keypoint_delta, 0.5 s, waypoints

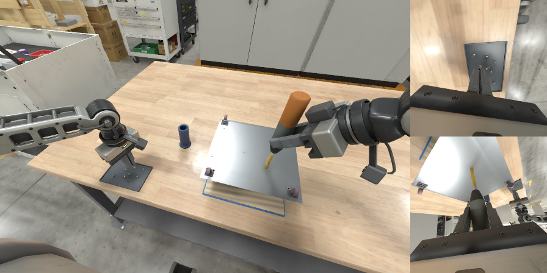R 170 269 258, -50 73 47, -69 1 -73, 34. L -249 464 322, -1 100 0, -54 0 -84, 2. Base. Head 16 46. Camera 507, 0 72 70, 100 0 0

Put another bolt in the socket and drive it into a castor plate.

R500502501477503473523502523 L500500500498500496502500504 B500500500 E501500
